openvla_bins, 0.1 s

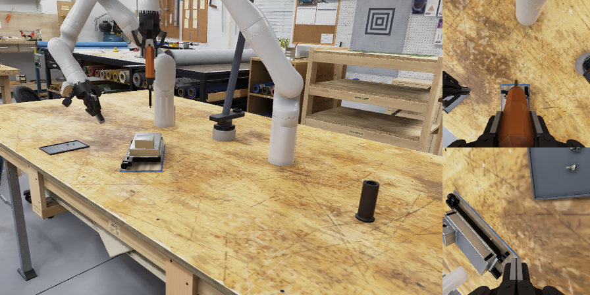R -470 -117 1390, 51 86 -3, -49 33 81, 0. L -275 -366 1380, -5 95 31, 99 1 12, 32. Camera 1203, 5 -95 -31

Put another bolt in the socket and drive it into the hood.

125 128 126 140 140 134 0 128 128 128 128 128 128 1
